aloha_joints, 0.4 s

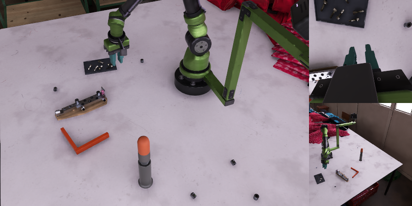R joints 10 11 -14 127 -22 41 53, 298 -165 88, 4 -19 -98, -98 -21 0, 24. Camera 510 875 858, -25 -67 -70, -93 35 -1
[0.177, 0.198, -0.241, 2.223, -0.386, 0.718, 0.918, 0.26]

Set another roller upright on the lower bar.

[0.118, 0.175, -0.392, 2.314, -0.538, 0.727, 1.421, 0.26]
